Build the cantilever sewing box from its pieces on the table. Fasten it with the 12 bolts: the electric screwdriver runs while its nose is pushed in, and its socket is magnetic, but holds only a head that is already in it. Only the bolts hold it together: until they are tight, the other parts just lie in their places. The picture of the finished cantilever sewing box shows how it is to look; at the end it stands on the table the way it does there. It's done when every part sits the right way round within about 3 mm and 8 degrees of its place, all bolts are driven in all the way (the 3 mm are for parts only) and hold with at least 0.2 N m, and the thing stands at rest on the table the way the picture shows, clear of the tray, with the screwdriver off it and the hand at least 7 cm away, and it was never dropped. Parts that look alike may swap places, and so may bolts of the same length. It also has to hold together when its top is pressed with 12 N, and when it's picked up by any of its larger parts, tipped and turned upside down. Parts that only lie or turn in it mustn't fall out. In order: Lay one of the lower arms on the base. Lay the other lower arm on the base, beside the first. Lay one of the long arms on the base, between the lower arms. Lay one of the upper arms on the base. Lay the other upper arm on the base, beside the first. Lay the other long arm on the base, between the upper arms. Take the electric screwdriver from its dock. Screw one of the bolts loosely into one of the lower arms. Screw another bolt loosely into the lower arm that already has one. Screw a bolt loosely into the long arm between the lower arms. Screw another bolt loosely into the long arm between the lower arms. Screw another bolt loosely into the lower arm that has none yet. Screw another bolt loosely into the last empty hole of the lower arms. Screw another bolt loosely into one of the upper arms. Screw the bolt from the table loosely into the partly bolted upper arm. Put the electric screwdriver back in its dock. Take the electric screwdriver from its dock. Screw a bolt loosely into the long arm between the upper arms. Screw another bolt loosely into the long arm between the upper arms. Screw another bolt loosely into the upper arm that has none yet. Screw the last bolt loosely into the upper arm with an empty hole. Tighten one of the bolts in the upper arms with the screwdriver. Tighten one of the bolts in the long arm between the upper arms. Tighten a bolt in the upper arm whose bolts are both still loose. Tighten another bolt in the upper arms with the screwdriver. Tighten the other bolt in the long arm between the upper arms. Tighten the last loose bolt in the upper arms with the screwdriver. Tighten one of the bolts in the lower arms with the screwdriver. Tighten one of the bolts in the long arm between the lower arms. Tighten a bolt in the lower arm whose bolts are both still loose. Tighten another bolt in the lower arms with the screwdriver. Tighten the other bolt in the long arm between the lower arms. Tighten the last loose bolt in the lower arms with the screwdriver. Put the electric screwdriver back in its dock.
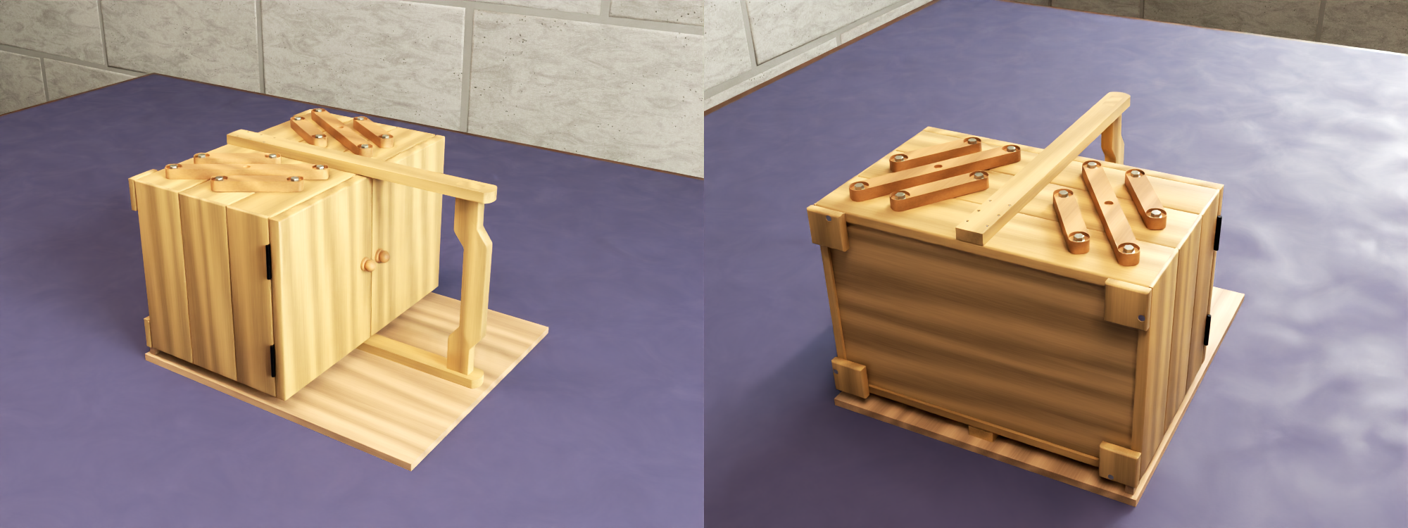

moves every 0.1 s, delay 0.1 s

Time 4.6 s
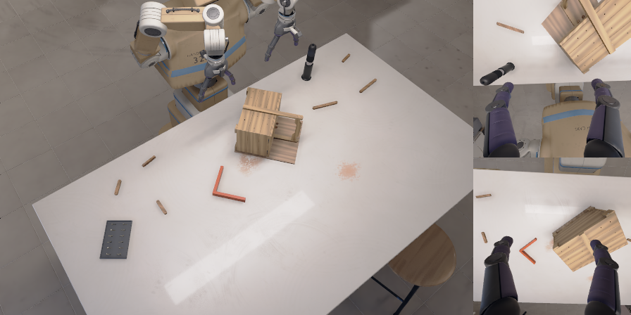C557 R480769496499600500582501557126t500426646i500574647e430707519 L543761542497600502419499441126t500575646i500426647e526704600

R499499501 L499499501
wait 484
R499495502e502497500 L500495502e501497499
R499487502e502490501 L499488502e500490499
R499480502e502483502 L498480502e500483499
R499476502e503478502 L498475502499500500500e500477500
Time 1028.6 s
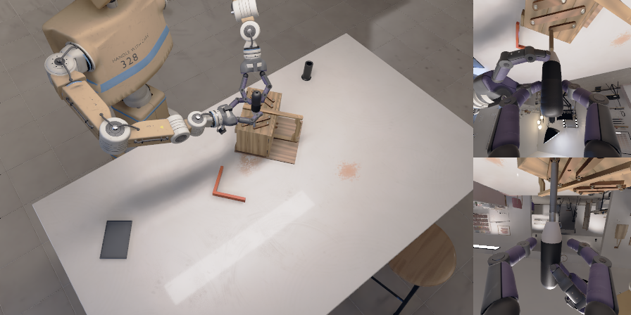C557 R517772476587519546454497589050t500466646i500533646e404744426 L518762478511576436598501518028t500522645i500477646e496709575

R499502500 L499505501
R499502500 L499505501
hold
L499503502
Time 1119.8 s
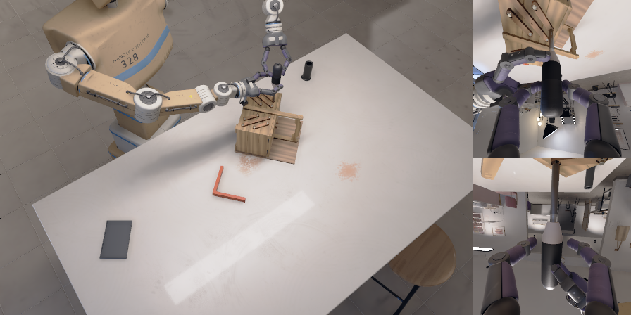C557 R537773511587519546454497589050t500466646i500533647e424747459 L538764513511574434599501517028t500522645i500477646e501713605

hold
hold
Rt500503500i500496500
Rt500505500i500495500
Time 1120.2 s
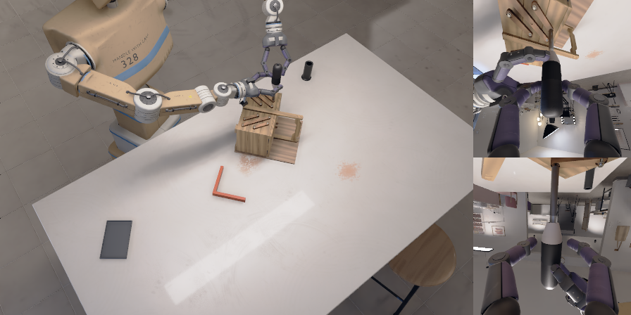C557 R537774511587519546454497589050t500466646i500533647e424747459 L538764513511574434599501517028t500522645i500477646e501713605

Rt500505500i500495500
Rt500505500i500495500
Rt500505500i500495500
Rt500505500i500495500
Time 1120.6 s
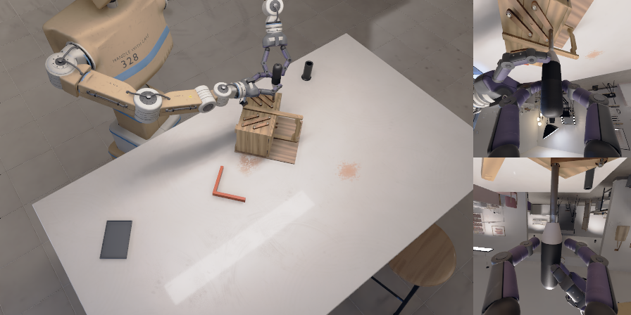C557 R537773511587519546454497589038t500473646i500527647e424747459 L538764513511574434599501517028t500522645i500477646e501713605

Rt500505500i500495500
Rt500499500i500495500 L498502500
Rt500504499i500494498
Rt500515495i500478492
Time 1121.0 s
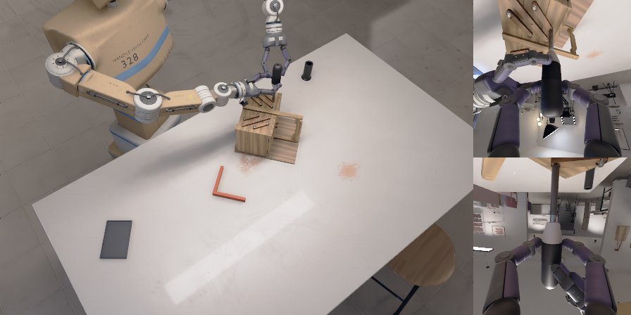C557 R537773511587519546453497588033t500474646i500524647e424747459 L538764513511574434599501517028t500522645i500477646e501713605

Rt500527489i500465483
Rt500530486i500460478
Rt500530486i500460478
R498498500
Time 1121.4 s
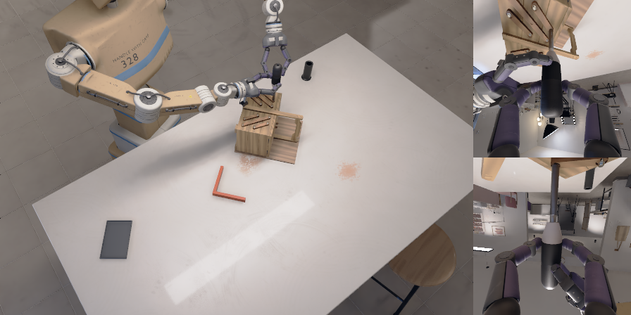C557 R537774511587519546454497589028t500477645i500522646e424747459 L538764513511574434599501517028t500522645i500477646e501713605

hold
hold
L498502500
hold
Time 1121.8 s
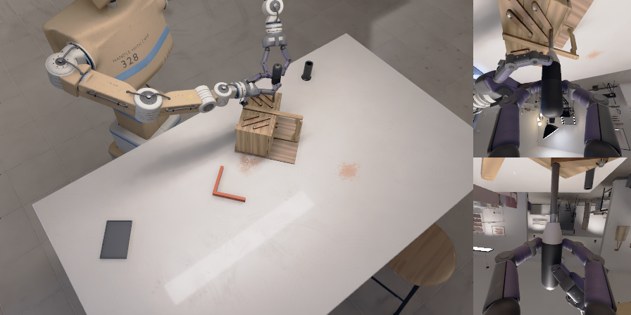C557 R537774511587519546453497588028t500477645i500522646e424747459 L538764513511574434599501517028t500522645i500477646e501713606

R497499499
hold
R497499500
Rt500528487
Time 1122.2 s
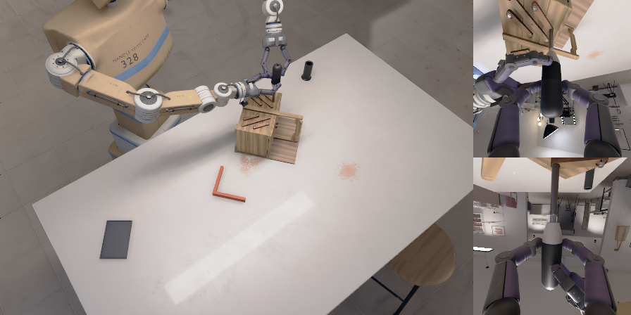C557 R537774511587519546453497588028t500477645i500522646e424747459 L538764513511574434599501517028t500522645i500477646e501714606

R498498500
hold
hold
L498502499
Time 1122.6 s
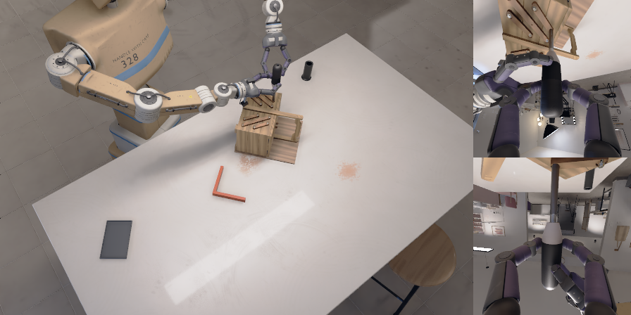C557 R537774511587519546453497588028t500477645i500522646e424747459 L538764513511574434599501517028t500522645i500477646e501714606

R497498499
hold
L499502500
hold
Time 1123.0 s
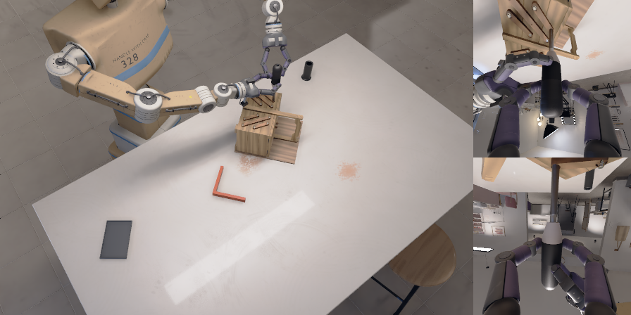C557 R537774511587519546453497588028t500477645i500522646e424747459 L538764513511574434599501517028t500522645i500477646e501714605

R497499500
hold
hold
Rt500529487 Lt500474488
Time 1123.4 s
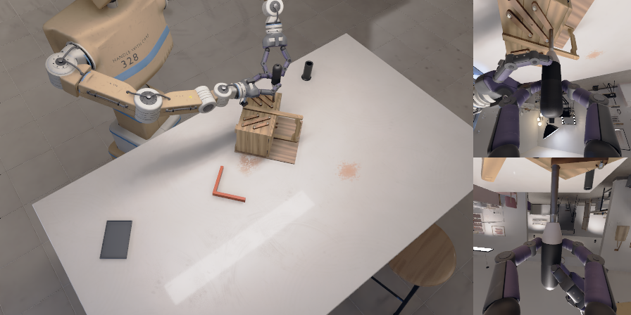C557 R537774511587519546453497588028t500477646i500522646e424747459 L538764513511574434599501517028t500521645i500476646e501714605

hold
hold
hold
hold
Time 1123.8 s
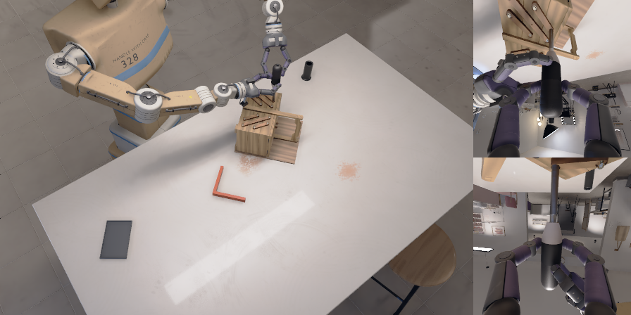C557 R537774511587519546454497589028t500477646i500522646e424747459 L538764513511574434599501517028t500521645i500476646e501714605

hold
L498502500
hold
hold
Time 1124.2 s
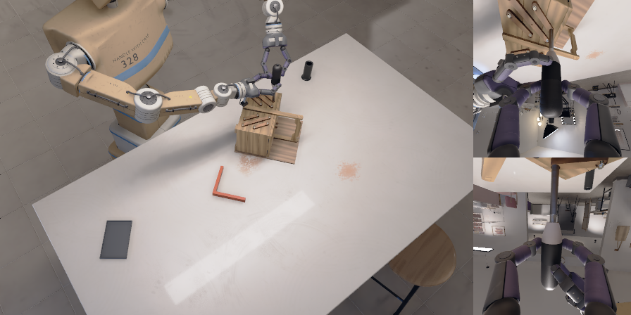C557 R537774511587519546454497589028t500477646i500522646e424748459 L538764513511574434599501517028t500521645i500477646e501714605

R498499499 L499502501
L499503500
hold
hold
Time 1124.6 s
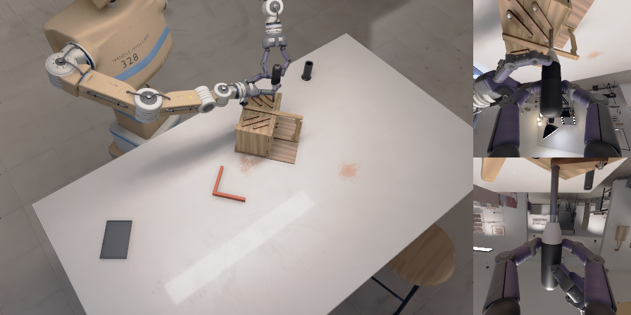C557 R537774511587519546454497589028t500477646i500522646e424748459 L538765513511574434599501517028t500521645i500477646e501714605

L498502500
hold
hold
hold
